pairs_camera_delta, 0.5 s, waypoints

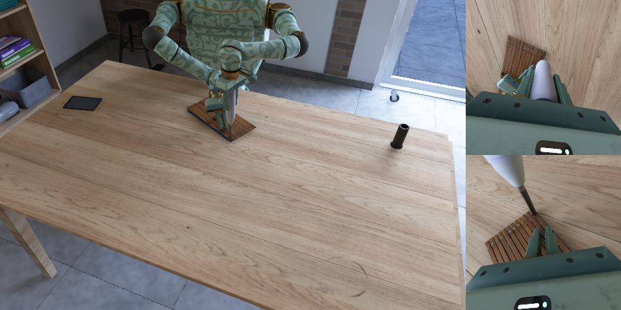R -40 -118 1477, 19 98 -11, -97 16 -19, 10. L -9 -192 1335, -1 73 68, -61 53 -58, 36. Base. Camera 948, 1 -73 -68

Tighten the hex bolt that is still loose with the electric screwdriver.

R: position x=+0 y=+3 z=+2 grip=+1 | L: position x=+0 y=-1 z=-1 rotation rx=+0.3 ry=+0.2 rz=-0.1 grip=-10 | base forward=+0 left=+0 turn_left=+0.0
